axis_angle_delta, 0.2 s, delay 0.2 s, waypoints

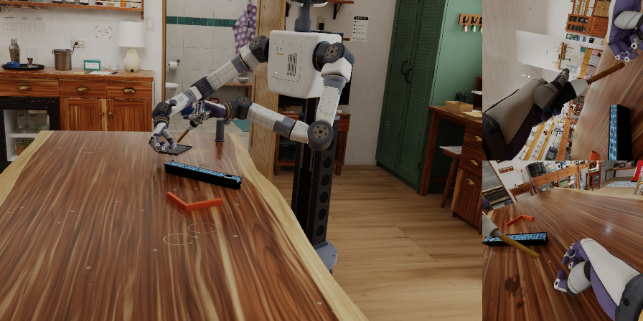R 621 -148 44, -17 72 -67, 98 21 -2, 4, tips 18 33 106, 18 61 108, 6 44 74, -10 41 66, -22 39 59. L 625 11 181, 82 21 -54, -53 64 -55, 0, tips 67 -95 78, 21 -31 80, 6 -26 65, -12 -25 57, -27 -27 51. Base. Camera 1687 1488 574, -64 -72 -28, -76 65 5

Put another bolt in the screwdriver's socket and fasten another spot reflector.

right position: -0.6 0.0 -0.4; rotation: -0.95 -0.18 -0.24 24.4; gripper: 0.1; thumb: 0.0 -0.1 -0.2; index: 0.1 -0.8 -0.3; middle: 0.0 0.0 -0.3; ring: 0.0 0.0 -0.2; little: 0.1 0.0 -0.2
left position: -2.5 4.8 2.0; rotation: -0.59 0.52 -0.61 0.4; thumb: -0.2 0.0 0.2; index: 0.0 0.0 -0.3; middle: 0.0 -0.4 -0.4; ring: 0.0 -0.3 -0.4; little: 0.1 0.0 0.0
